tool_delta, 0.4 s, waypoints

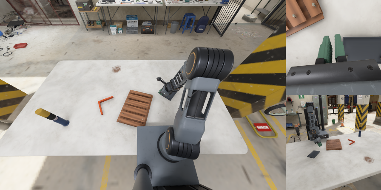R 153 651 457, -35 90 27, 50 -6 87, 10. Base. Camera 733, 0 83 55, 100 0 0

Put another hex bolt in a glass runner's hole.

R445633508492553517500 B500500500
